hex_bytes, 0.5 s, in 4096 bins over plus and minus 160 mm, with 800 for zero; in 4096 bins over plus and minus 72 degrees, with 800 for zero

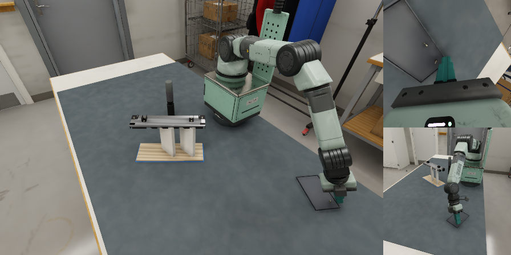R 536 683 412, 43 90 -9, 87 -44 -21, 0. Camera 1482, 0 65 76, 100 0 0

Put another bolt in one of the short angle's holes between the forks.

7FD7DC840800800800FEF
